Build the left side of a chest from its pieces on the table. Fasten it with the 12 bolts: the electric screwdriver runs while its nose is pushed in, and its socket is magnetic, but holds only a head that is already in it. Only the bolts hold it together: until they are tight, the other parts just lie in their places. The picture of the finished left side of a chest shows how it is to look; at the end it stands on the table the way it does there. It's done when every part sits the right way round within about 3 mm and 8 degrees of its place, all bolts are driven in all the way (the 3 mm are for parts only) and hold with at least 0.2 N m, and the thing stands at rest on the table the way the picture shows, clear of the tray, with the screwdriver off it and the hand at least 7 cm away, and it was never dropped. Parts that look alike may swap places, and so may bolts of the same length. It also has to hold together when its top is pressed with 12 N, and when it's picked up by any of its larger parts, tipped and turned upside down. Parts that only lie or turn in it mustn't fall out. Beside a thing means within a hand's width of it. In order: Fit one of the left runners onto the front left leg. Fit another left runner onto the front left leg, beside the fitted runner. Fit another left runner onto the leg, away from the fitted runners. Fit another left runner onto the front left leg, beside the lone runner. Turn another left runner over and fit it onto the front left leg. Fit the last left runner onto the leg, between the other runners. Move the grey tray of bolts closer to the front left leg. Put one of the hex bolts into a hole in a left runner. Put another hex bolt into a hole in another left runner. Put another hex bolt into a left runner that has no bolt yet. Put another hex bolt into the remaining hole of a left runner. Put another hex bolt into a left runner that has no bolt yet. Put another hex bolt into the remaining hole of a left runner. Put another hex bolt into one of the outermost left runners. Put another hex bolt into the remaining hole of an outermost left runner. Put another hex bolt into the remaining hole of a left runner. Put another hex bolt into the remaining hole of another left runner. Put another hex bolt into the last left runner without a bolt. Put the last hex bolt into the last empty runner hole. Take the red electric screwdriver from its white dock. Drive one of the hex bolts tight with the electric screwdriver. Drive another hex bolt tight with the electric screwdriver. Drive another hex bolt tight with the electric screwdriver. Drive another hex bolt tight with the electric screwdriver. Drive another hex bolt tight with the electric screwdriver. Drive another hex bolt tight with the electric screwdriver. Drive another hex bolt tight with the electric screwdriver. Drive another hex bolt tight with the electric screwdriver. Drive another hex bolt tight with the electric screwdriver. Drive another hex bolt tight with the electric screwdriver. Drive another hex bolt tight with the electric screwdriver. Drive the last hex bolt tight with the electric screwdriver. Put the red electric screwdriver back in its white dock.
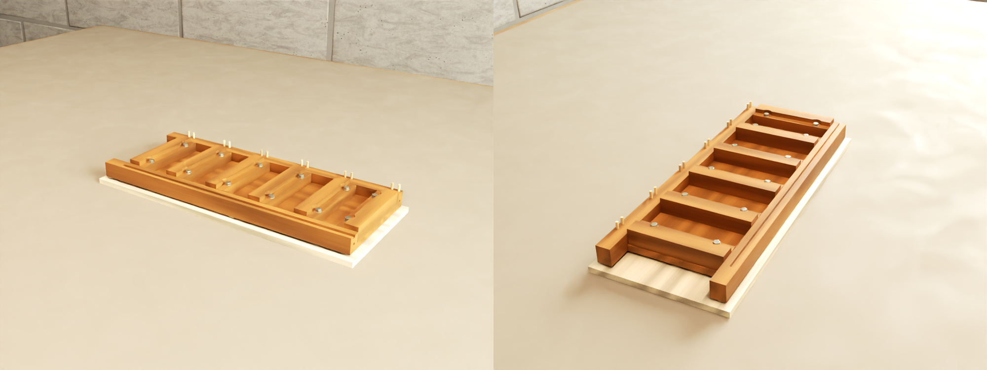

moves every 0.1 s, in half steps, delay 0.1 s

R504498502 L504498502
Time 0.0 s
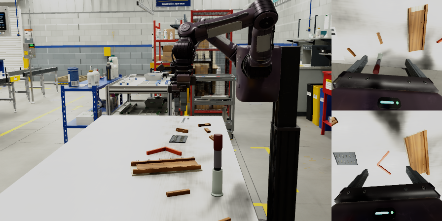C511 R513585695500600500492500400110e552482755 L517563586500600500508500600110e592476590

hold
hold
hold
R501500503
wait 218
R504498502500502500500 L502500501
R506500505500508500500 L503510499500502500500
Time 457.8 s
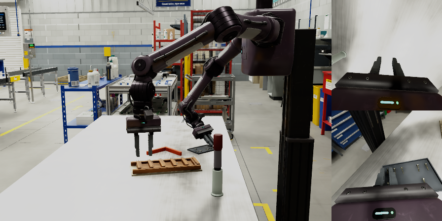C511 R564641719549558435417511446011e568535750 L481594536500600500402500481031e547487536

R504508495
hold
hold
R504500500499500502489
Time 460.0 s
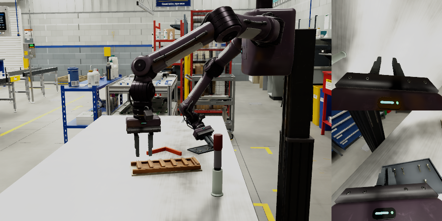C511 R565642718549558435417510446006e568536749 L481594536500600500402500481031e547487536

R498480490501498507500
R494478477499494515500
R487478463498490526500
R479478447499484538500
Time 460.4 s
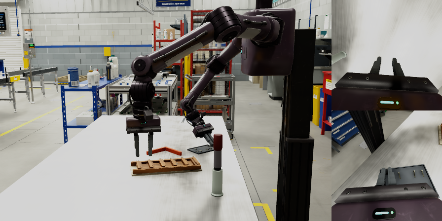C511 R563638715546563437418503443006e572532756 L481594536500600500402500481031e547487536

R472480435502480546500e526470533
R466484423504476551500
R463486417502474555500
R463488417504472555500
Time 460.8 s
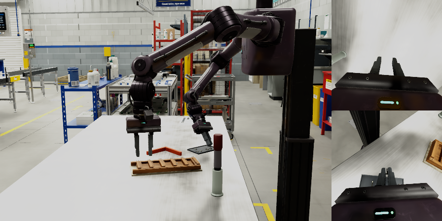C511 R556634699531578445432478430006e579526763 L481594536500600500402500481031e547487536

R463490420509470554500
R463490420512470553500e477508484
R462490419513468551500
R460490418516466550500
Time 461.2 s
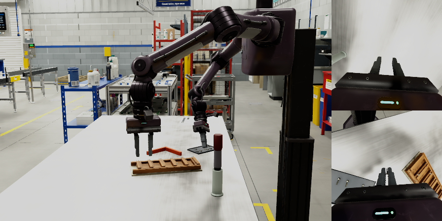C511 R547632681508590457464462415006e578526763 L481594536500600500402500481031e547487536

R462492419518466549500
R463492420521466548500
R463492420524466547500e446528433
R461494421527466544500
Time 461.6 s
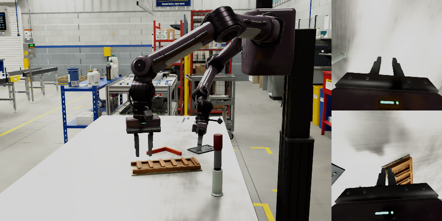C511 R538631663484594470502469405006e569532753 L481594535500600500402500481031e547487536

R459498424528468543500
R464502431526472537500e452516412
R474506445523476531500
R480508459518482522500
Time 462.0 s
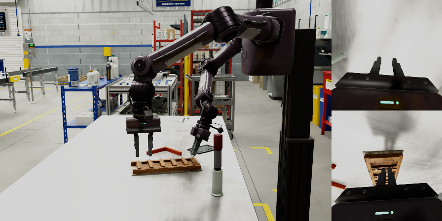C511 R529631646461591483530495405006e557537735 L481595535500600500402500481031e547487536

R488508474511488514500
R495506488505494507500
R500506496501498503500
hold
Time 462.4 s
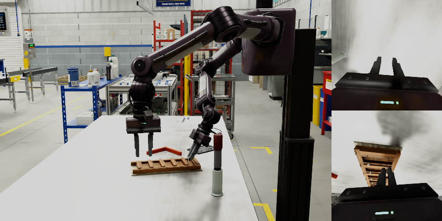C511 R526633641454588486538505408006e553538725 L481595535500600500402500481031e547487536

hold
R504498502500500500500
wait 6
R503502504
R503506504
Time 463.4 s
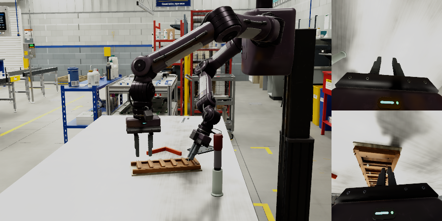C511 R526633640454588486538505407006e553538725 L481595535500600500402500481031e547487536

R503508504
R502510501
R503510499
R502508501
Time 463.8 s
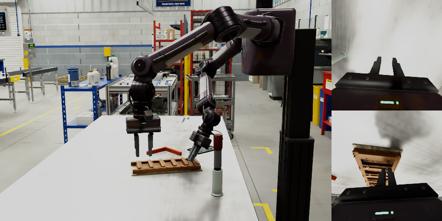C511 R526635641454588486538505407006e553539724 L481594535500600500402500481031e547487536

hold
R501500503
R499500502
R500500500
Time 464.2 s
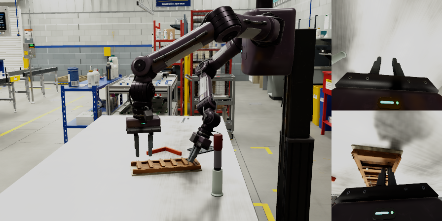C511 R526636641454588486538505407006e553539724 L481594535500600500402500481031e547487536

R503500499
hold
R504500502
R504502502
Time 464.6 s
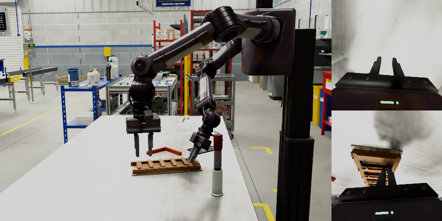C511 R526636640454588486538505407006e553539723 L481594535500600500402500481031e547487536

hold
hold
hold
hold
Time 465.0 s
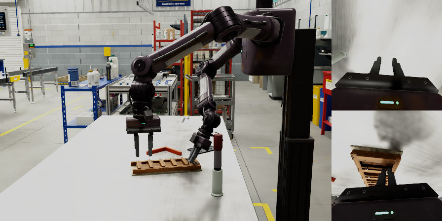C511 R526637641454588486538505407006e553539723 L481595535500600500402500481031e547487536

hold
hold
R503504504
R503506504
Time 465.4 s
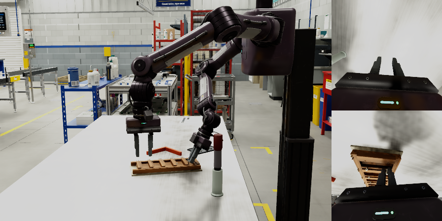C511 R526637641454588486538505407006e553539723 L481595535500600500402500481031e547487536

R502506501e494498490
R502504501500500500515
R502502501500500500505
hold
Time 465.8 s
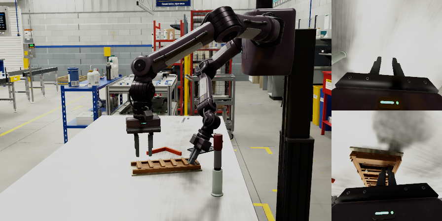C511 R526638641454588486538505407006e553539722 L481595535500600500402500481031e547487536

hold
hold
hold
hold
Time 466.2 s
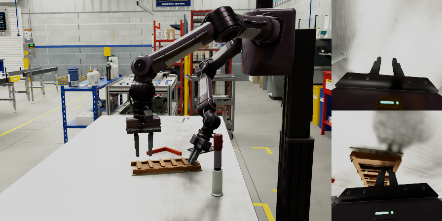C511 R526639641454588486538505408011e553539722 L481594535500600500402500481031e547487536

hold
hold
hold
hold
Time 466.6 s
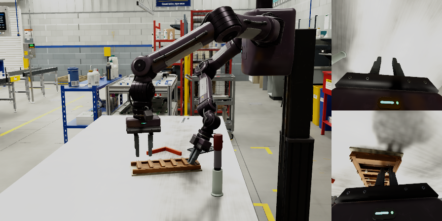C511 R526639641454588486538505408011e553539722 L481594535500600500402500481031e547487536

hold
hold
hold
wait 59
R501494503
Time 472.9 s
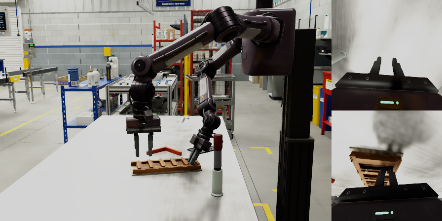C511 R526639641454588486538505407011e553539722 L481594535500600500402500481031e547487536

R501486503
R501478503
R497468501
R490462502
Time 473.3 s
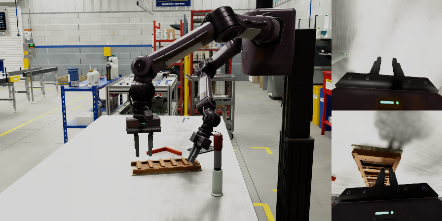C511 R526635641454588486538505408011e553539723 L481595535500600500402500481031e547487536

R476458504
R462460504
R449468504e489486499
R443476503
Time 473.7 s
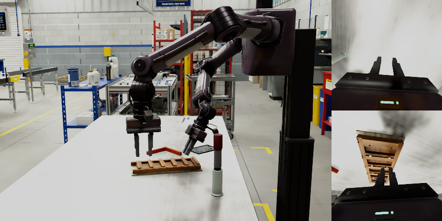C511 R521627641454588486538505407011e553537727 L481594535500600500402500481031e547487536

R447484503
R457492506
R469494505
R483494503
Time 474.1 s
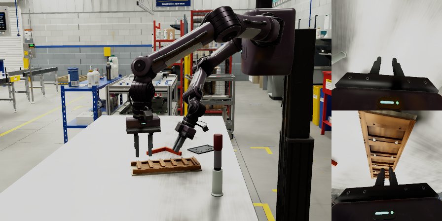C511 R509624642454588486538505407011e551535726 L481595535500600500402500481031e547487536

R495498502
hold
hold
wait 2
B500503500
